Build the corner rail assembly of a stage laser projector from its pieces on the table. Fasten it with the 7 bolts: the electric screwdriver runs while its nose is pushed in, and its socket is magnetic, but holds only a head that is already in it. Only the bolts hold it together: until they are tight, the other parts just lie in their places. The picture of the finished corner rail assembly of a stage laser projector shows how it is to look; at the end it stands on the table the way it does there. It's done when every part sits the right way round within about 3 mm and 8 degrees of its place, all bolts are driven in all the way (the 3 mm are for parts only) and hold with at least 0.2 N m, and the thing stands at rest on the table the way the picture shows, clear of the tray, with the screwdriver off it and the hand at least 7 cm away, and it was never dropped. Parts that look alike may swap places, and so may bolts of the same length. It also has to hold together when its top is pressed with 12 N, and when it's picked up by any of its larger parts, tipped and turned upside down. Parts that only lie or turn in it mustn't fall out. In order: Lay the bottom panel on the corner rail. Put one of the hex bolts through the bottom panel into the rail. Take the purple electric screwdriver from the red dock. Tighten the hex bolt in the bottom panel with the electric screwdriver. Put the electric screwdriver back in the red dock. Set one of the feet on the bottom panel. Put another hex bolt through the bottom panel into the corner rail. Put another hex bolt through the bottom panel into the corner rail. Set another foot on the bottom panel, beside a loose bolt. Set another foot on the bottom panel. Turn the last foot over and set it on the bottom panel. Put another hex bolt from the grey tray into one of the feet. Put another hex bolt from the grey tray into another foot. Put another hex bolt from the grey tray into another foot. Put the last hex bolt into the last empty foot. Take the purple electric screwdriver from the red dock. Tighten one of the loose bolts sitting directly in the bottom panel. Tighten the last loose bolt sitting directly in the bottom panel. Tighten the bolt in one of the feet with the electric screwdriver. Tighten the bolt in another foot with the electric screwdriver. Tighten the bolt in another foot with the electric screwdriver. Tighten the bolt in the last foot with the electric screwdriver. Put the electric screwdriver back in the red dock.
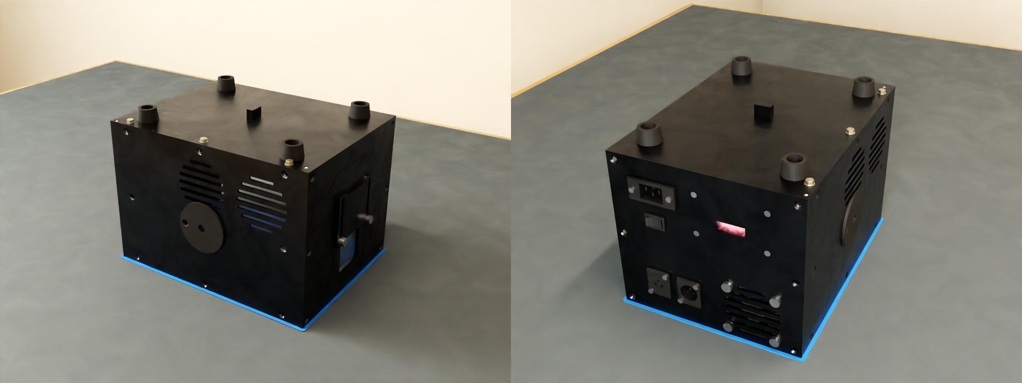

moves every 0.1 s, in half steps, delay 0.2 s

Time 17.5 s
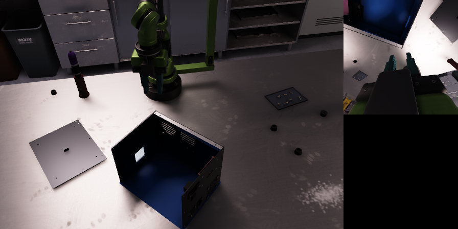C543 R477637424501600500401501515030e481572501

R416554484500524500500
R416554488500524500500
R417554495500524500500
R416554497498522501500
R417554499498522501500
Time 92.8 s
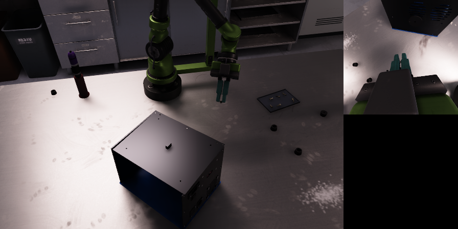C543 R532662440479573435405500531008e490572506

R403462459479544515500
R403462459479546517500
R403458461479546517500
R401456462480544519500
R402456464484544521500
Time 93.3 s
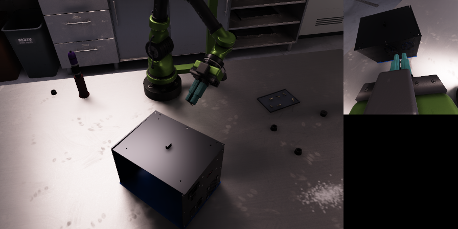C543 R505651429443555438426500568008e490572504

R414466471487538520500
R434482479490530516500
R460498487494518510500
R484510495
R499512498
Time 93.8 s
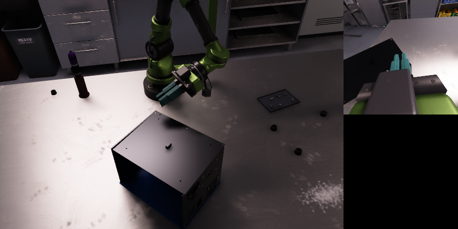C543 R482643421417537457454500589008e494573497

hold
hold
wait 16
R500502500
R501510502
R502520504
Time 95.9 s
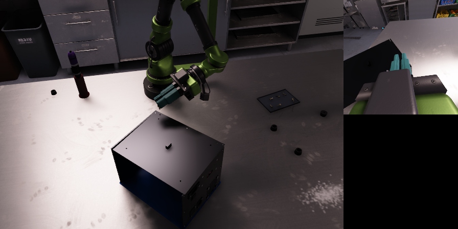C543 R481645421417536458455500589008e496574495

R501520502501500497500
R500514500
R500510500
R500508500
R500506500
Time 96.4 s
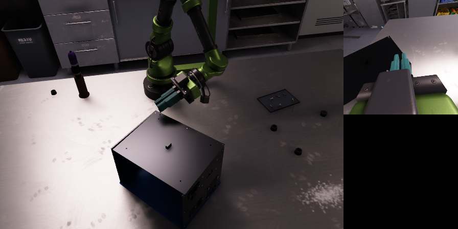C543 R481649421417537458455500589008e497575494

R501504502
R501504502
R500504500
R497504499
hold
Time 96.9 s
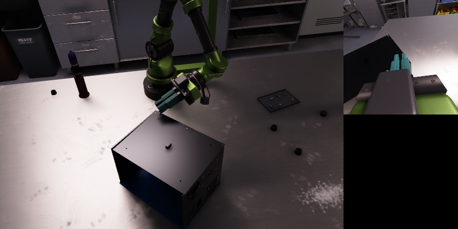C543 R481650422417537458455500589008e498575493

R500502500
R500504500
hold
R497502499
hold
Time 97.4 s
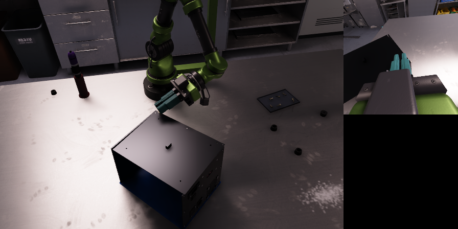C543 R481651421417537458455501589008e498575492

R497502499
R497500499
hold
R498500501499502503500
R501500502498502505500
R501502502498500505500
R501502502498500505500
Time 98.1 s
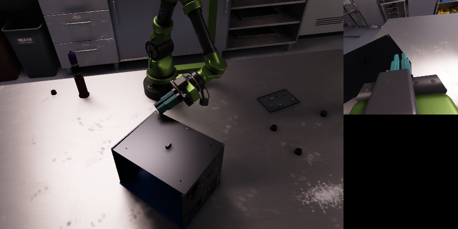C543 R481651421417537458455501589008e499576492

R501500502496500506500
R501500502496500506500
hold
hold
hold
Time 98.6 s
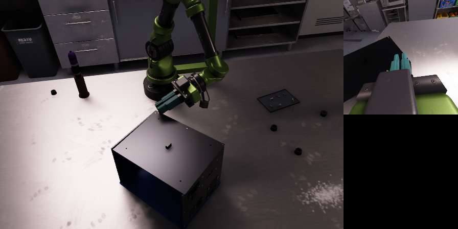C543 R481652422415531457455501589008e501577490

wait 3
R500500500501500502500
R500502500499500503500
R500502500498502505500
R500502500496500509500
R500502500494500510500
R500502500496500509500
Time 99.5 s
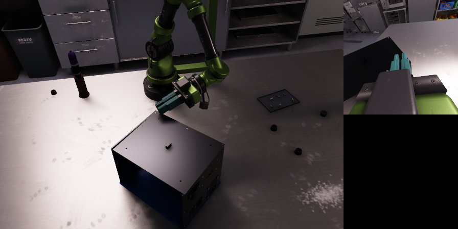C543 R481652422414528457455500589008e502577490

R500502500498500505514
R500500500499500503507
hold
hold
hold
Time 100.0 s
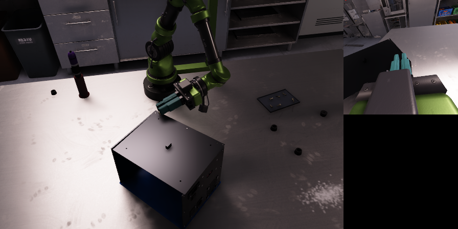C543 R482652422413522456455500589008e505579488

hold
hold
R500496500
R500488500
R500476500
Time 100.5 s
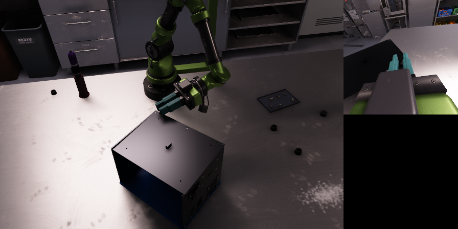C543 R482652422413521456455500589015e506579488

R500470500
R500472500
R500478500
R500488500
hold
